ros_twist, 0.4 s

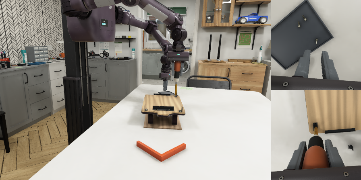R 562 30 218, 0 -1 -100, -95 -30 0, 34. L 430 298 57, 0 0 -100, 3 -100 0, 20. Base. Camera 778 -1045 395, -39 89 -25, 92 40 1

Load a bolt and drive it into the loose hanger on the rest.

right_twist: {linear: {x: 0.000, y: 0.002, z: -0.008}, angular: {x: 0.00, y: 0.00, z: 0.00}}
right_gripper: {position: 0.000}
left_twist: {linear: {x: 0.000, y: 0.000, z: 0.000}, angular: {x: 0.00, y: 0.00, z: 0.00}}
left_gripper: {position: 0.020}
cmd_vel: {linear: {x: 0.000, y: 0.000}, angular: {z: 0.000}}
